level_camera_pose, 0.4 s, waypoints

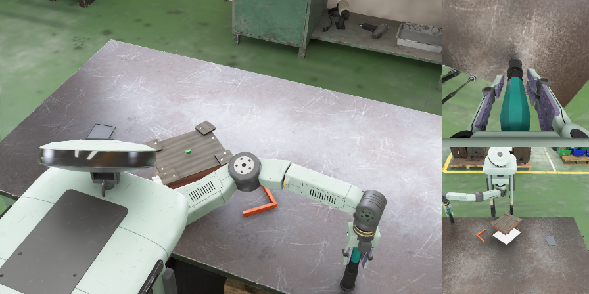R 390 1304 875, 0 100 0, 100 0 -1, 44. Base. Camera 1448, -1 69 73, 100 1 0
R597826469500600500600500499044 B500500500

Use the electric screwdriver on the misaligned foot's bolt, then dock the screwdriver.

R597827469500600500600500499044
